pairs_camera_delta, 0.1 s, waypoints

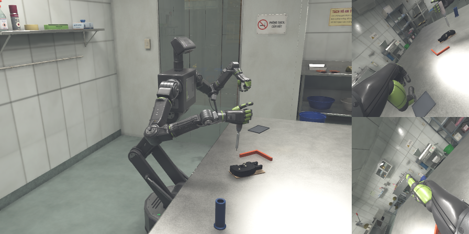R 367 -39 1508, 72 -27 64, 70 22 -68, 0, tips 65 95 80, 22 52 77, 5 50 77, -12 48 76, -29 50 75. L 484 -175 2081, 12 99 12, -47 -4 88, 4, tips 18 -33 106, 18 -61 108, 6 -43 74, -10 -40 66, -21 -39 59. Base. Camera 749, -2 -95 -30

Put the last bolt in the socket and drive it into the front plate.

R: position x=-19 y=+42 z=-5 rotation rx=-0.3 ry=+0.6 rz=+0.1 thumb thumb_x=-1 thumb_y=+1 thumb_z=+0 index index_x=+0 index_y=+0 index_z=+0 middle middle_x=+1 middle_y=+0 middle_z=+0 ring ring_x=+0 ring_y=+0 ring_z=+0 little little_x=+0 little_y=+0 little_z=-1 | L: position x=+0 y=+0 z=+1 grip=+1 thumb thumb_x=+0 thumb_y=+0 thumb_z=+0 index index_x=+0 index_y=+0 index_z=+0 middle middle_x=+0 middle_y=+0 middle_z=+0 ring ring_x=+0 ring_y=-1 ring_z=-1 little little_x=+0 little_y=+0 little_z=+0 | base forward=+0 left=+0 turn_left=+0.0
